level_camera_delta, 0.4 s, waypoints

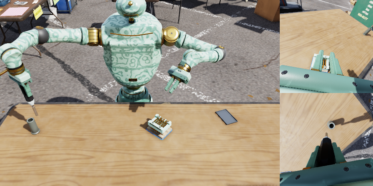R -550 648 805, 1 100 1, -81 0 58, 33. L 149 675 862, -58 54 -61, -72 0 69, 18. Base. Camera 1695, 0 63 78, 100 0 0

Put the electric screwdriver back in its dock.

R454511501499500501467 L500500500
